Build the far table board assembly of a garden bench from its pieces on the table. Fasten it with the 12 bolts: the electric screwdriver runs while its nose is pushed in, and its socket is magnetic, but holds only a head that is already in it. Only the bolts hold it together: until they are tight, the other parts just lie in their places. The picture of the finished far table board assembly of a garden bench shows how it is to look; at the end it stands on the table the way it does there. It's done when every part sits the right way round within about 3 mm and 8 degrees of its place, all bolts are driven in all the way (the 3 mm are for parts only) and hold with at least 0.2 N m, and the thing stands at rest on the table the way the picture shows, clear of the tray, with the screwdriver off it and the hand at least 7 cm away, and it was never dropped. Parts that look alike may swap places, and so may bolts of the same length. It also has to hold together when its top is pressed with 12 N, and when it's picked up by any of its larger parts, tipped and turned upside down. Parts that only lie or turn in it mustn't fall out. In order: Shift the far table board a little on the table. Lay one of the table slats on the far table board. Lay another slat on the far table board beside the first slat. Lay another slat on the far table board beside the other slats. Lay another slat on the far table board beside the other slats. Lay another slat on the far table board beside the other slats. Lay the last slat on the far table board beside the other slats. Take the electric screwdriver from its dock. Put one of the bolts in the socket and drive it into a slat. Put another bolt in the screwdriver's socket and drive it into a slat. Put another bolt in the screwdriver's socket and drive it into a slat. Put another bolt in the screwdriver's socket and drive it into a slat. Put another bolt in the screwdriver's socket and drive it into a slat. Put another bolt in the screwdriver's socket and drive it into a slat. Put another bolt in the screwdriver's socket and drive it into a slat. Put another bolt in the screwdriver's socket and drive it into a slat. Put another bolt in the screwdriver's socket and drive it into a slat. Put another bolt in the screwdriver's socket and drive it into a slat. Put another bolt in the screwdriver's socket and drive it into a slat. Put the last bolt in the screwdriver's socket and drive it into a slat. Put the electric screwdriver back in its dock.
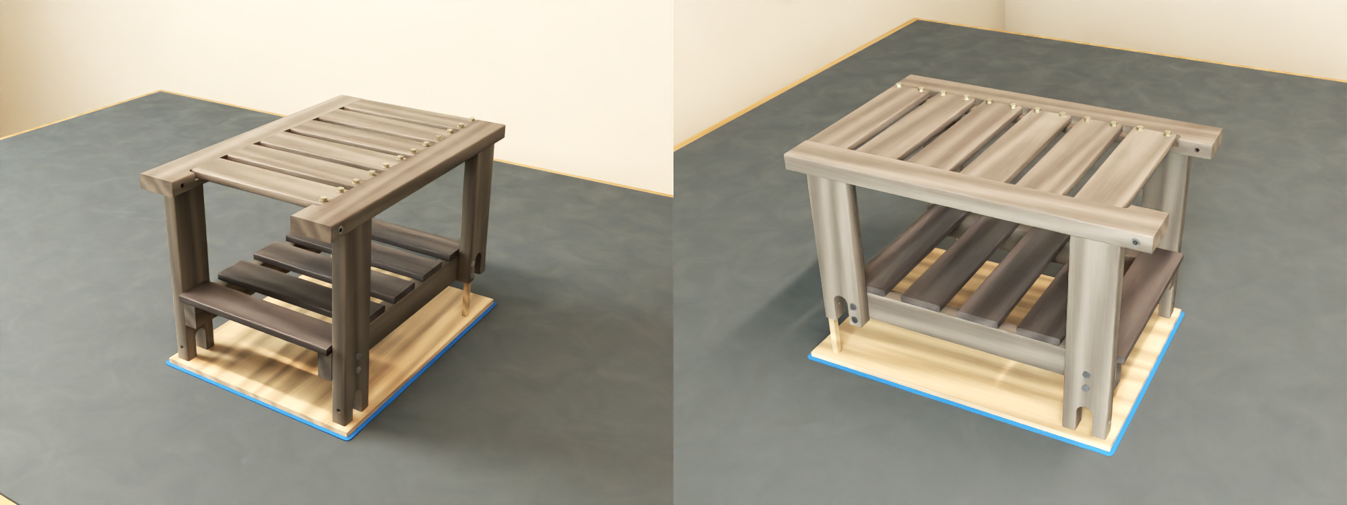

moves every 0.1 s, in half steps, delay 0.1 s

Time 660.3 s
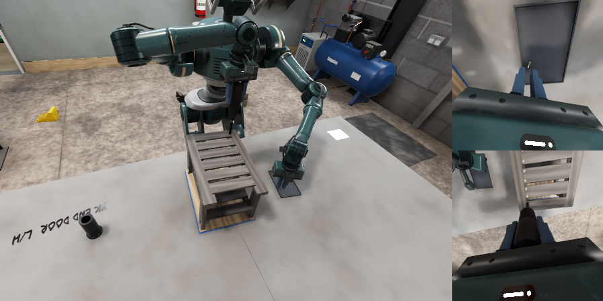C543 R518595414502600501409502459037e445552398 L577676388502600499600498492012e606603456

hold
Re508534486
hold
R500508500
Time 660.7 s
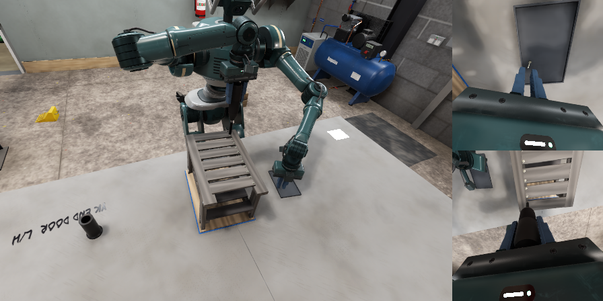C543 R518595414502600500409502459037e446555397 L577676388502600499600498492012e606603456

hold
hold
hold
R500508500
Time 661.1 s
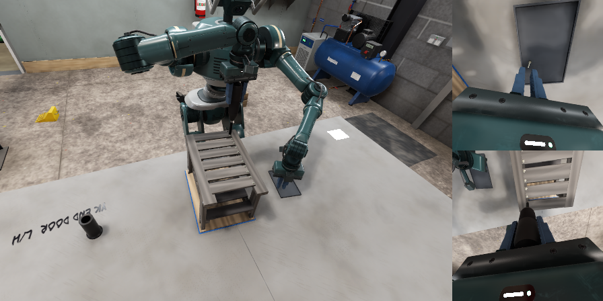C543 R519595414502600500409502459037e447556396 L577676388502600499600498492012e606603456

hold
hold
hold
hold
